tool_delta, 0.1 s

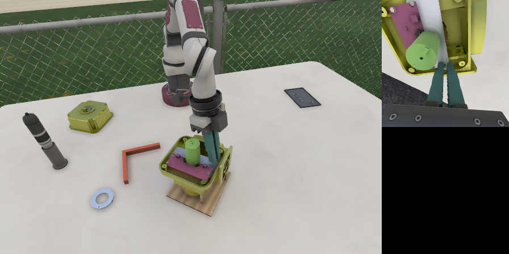R 44 411 361, 14 98 -11, 66 -1 75, 6. Camera 561, -2 65 76, 100 4 0

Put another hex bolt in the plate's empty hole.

R501501501500500500495
